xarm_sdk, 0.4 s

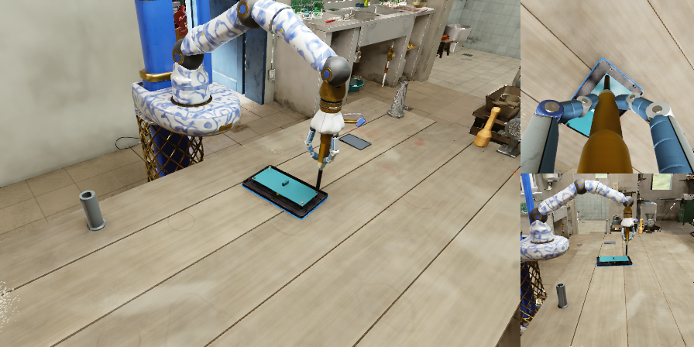R 654 77 163, 1 2 -100, 26 -97 -2, 21, tips 0 -20 146, 15 10 146, -15 9 146. Base. Camera 1153 -641 679, -60 56 -57, 66 75 4
arm.set_servo_cartesian([653.7, 76.9, 163.2, -179.0, -0.6, 15.1])
arm.set_gripper_position(128)
arm.move_thumb(0.0, -20.3, 145.7)
arm.move_index(15.2, 10.0, 145.9)
arm.move_middle(-15.5, 8.5, 145.6)
base.move(0.0, 0.0, 0.0)

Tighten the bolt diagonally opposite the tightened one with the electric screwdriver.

arm.set_servo_cartesian([653.4, 77.1, 156.2, -178.8, -0.5, 15.2])
arm.set_gripper_position(165)
arm.move_thumb(0.0, 12.6, 124.8)
arm.move_index(-22.9, -14.0, 109.9)
arm.move_middle(22.3, -13.4, 110.8)
